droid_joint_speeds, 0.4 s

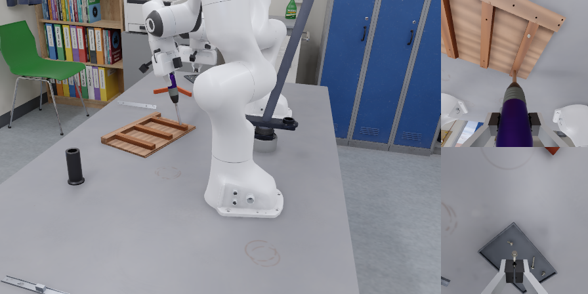R joints -25 22 -17 135 25 33 30, 419 -683 68, 0 15 -99, 100 -4 0, 2. L joints 30 16 22 120 4 60 50, 365 -68 187, -28 10 -96, -1 -99 -10, 35. Camera -71 1325 632, 15 -89 -44, -98 -19 5

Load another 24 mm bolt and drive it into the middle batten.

[0.01, -0.20, 0.21, 0.14, 0.31, 0.46, -0.04, 0.96, -0.03, 0.11, -0.01, -0.22, 0.04, 0.26, -0.05, 1.00]
